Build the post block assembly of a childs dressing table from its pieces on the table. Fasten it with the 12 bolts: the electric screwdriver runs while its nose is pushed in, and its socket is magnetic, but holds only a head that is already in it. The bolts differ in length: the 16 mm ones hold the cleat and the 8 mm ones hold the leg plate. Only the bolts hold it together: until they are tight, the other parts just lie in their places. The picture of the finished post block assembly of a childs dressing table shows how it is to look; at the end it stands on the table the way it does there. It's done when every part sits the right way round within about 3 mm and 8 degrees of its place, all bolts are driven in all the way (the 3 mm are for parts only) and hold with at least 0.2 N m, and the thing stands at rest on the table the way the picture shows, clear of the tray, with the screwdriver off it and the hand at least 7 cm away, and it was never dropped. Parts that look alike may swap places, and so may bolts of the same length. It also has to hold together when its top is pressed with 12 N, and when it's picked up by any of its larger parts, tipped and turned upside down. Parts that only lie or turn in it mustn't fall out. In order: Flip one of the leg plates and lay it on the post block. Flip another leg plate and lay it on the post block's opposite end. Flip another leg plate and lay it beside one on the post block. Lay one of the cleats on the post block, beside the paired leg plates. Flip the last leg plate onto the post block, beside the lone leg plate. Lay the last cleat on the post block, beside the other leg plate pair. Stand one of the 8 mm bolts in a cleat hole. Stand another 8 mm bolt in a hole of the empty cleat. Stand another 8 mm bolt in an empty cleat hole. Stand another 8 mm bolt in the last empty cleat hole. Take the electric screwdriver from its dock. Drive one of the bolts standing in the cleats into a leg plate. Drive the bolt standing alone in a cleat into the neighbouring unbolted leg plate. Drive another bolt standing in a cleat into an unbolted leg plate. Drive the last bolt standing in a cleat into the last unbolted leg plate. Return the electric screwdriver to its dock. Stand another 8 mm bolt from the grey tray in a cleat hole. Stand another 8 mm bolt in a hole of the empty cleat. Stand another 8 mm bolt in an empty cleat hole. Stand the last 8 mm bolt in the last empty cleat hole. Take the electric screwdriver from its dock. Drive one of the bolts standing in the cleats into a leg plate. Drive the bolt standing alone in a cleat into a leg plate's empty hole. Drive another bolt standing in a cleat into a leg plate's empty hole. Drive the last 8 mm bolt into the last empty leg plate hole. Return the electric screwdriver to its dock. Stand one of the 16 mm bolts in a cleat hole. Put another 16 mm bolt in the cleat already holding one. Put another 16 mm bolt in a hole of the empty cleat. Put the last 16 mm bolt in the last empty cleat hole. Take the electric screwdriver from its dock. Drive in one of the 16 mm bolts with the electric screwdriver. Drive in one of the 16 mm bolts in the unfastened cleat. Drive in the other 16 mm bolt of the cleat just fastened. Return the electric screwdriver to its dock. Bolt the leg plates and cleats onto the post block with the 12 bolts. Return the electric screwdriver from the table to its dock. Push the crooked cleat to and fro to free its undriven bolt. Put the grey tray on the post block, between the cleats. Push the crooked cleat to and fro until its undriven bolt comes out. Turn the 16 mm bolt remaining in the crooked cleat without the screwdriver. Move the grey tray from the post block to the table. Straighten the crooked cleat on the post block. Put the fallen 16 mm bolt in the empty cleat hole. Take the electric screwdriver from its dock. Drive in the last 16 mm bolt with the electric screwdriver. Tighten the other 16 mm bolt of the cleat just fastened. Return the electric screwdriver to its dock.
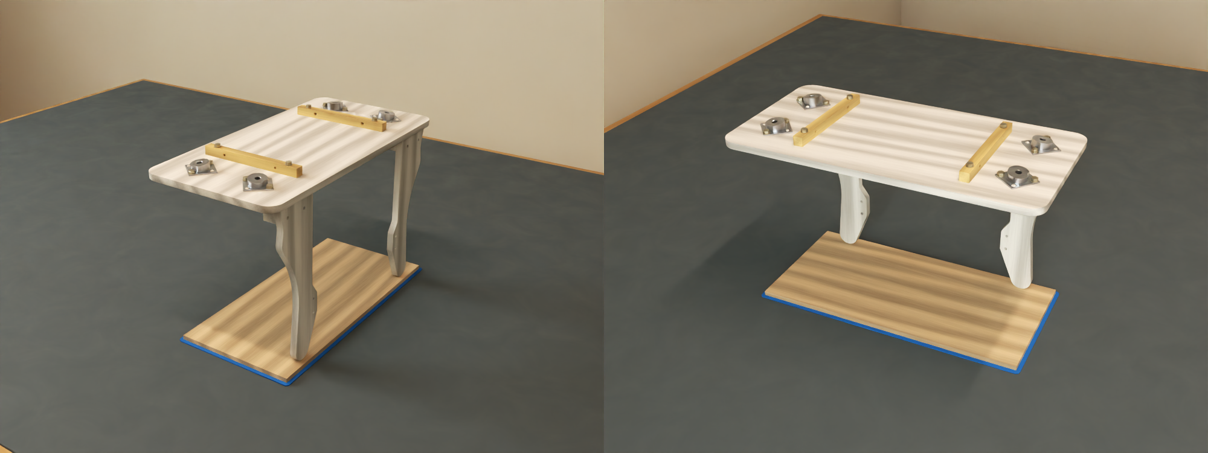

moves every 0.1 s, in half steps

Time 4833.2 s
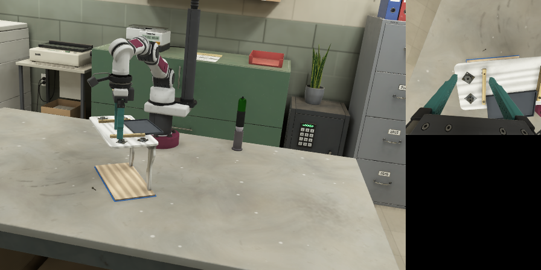C519 R444613574499600501473499596076

R501500502500610500500
R500500500500612500500
R500500500500612500500
R505500514500596500500
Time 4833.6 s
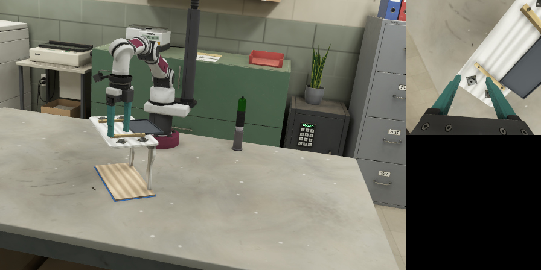C519 R444613574499600500551500586060

R517500542500560500500
R526500568502532499500
R531500582502522499500
R532500586502522499500
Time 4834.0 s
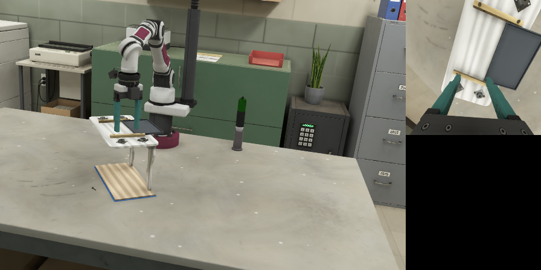C519 R448613586500600500576500565060

R533500588502522499500
R534498587503522500500
R534496587503522500500
R530496580503520500500
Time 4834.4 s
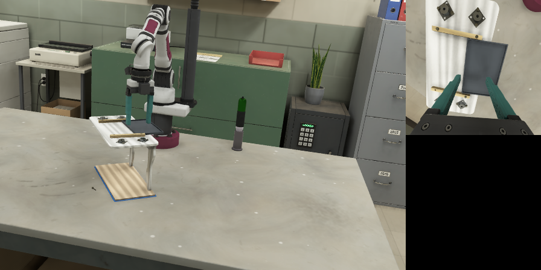C519 R456613606499600499587501550060

R517496550
R506500518
R501510502
R500520500502500499500
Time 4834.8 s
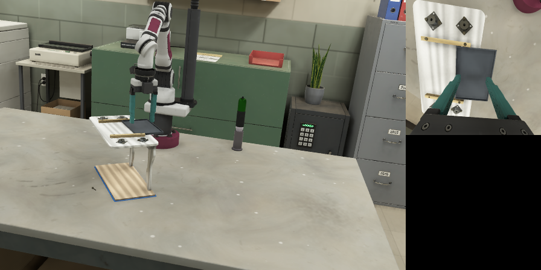C519 R457614611500600500588500548060

R502518499
R502514499
R502510499
R500508500
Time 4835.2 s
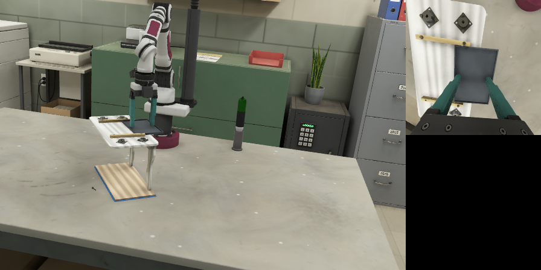C519 R457617610500600500588500547060

hold
hold
R500500500
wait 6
R500502500
hold
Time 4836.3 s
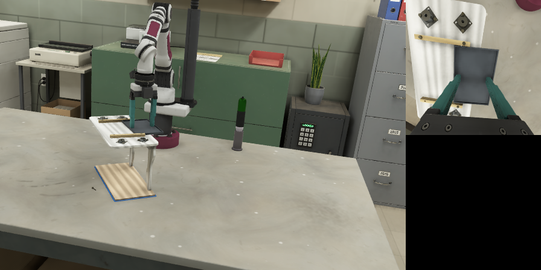C519 R457617610500600500588500547060

hold
hold
hold
hold
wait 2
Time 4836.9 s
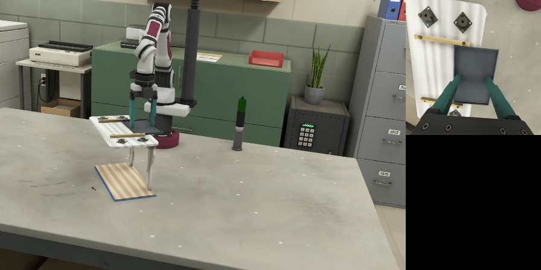C519 R457617610500600500588500547060

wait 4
R500500500500500500520
hold
hold
R500500500
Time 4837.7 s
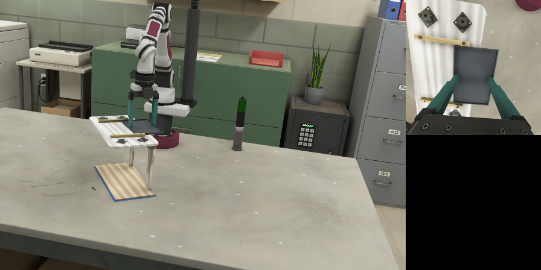C519 R458617610500600500588500547070

hold
hold
hold
hold
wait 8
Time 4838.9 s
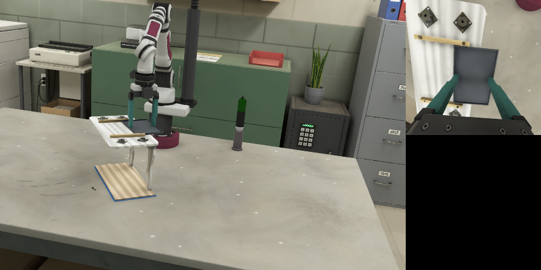C519 R458617610500600500588500547070

hold
hold
hold
hold
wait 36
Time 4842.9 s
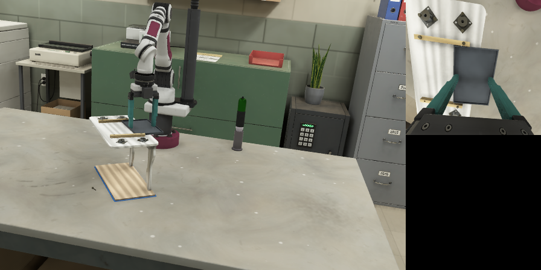C519 R458617610500600500588500547070

hold
hold
hold
hold
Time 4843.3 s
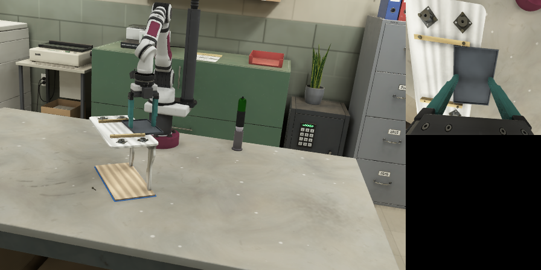C519 R458617610500600500588500547070

R499500498500498500500
R493500498500494500500
R491500494500492500500
R492500496500492500500
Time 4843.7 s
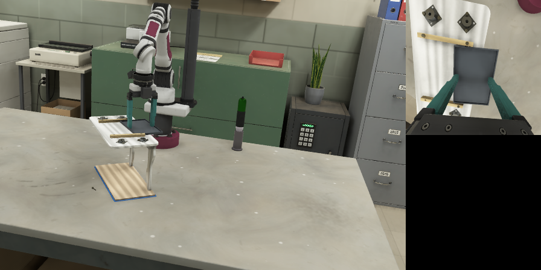C519 R457617610500600500586500550070

R493500498500492500500
R493500500500490500500
R493500500
R494500499500492500500
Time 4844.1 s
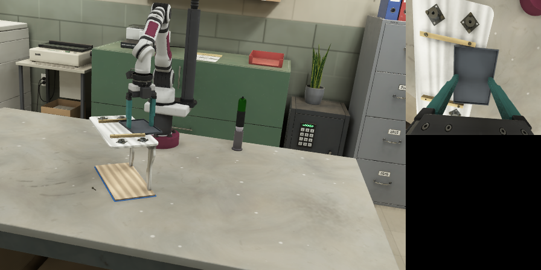C519 R456617610500600500585500553070

hold
hold
hold
hold
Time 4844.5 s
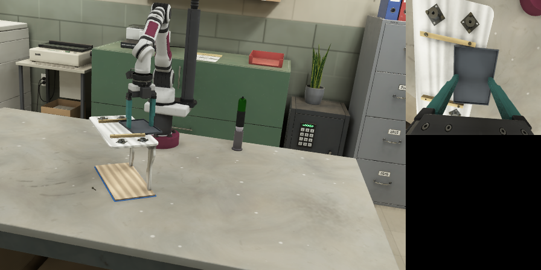C519 R456617610500600500585500553070

hold
hold
hold
hold
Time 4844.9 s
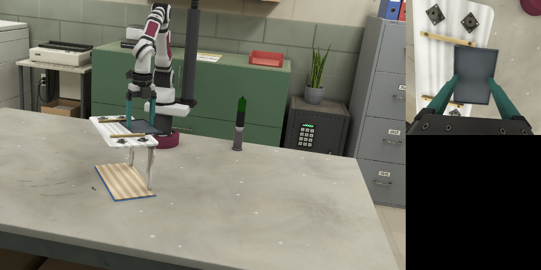C519 R456617610500600500585500553070

hold
hold
R496500501500492500490
hold
